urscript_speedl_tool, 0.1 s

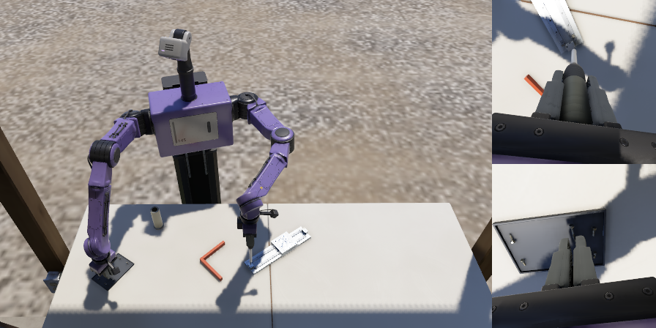R -575 1446 868, -7 100 5, -51 0 -86, 8. L -3 1268 903, 0 100 0, -3 0 -100, 29. Base. Camera 1486, -1 70 72, 100 2 0

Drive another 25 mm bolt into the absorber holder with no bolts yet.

speedl(in_tool([0.000, 0.000, 0.000, 0.00, 0.00, 0.00]), a=5) # right
rq_move(231) # right
speedl(in_tool([0.001, 0.004, 0.022, 0.00, 0.00, 0.00]), a=5) # left
rq_move(254) # left
set_base([0.000, 0.000, 0.00])
